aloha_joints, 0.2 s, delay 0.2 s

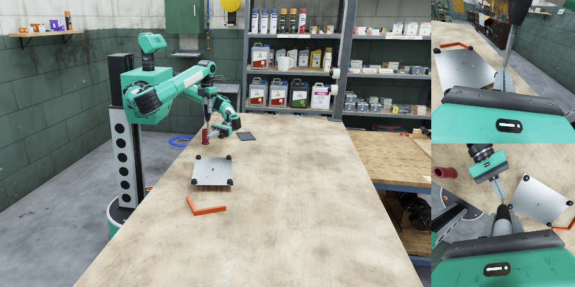R joints 106 59 -81 118 -73 105 15, 473 -279 281, 1 1 -100, 73 -69 1, 31. L joints 68 4 -84 76 -33 50 -84, 481 -268 133, -50 -86 -14, -86 50 0, 2. Torso joints 526. Base. Camera 854 -1918 720, -19 92 -35, 98 20 0
[1.188, 0.062, -1.459, 1.319, -0.569, 0.865, -1.470, 0.02, 1.842, 1.034, -1.419, 2.068, -1.272, 1.826, 0.270, 0.28, 0.526, 0.000, 0.000, 0.000]

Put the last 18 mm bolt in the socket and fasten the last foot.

[1.187, 0.064, -1.456, 1.319, -0.567, 0.865, -1.471, 0.00, 1.840, 1.019, -1.421, 2.052, -1.270, 1.835, 0.272, 0.19, 0.526, 0.000, 0.000, 0.000]
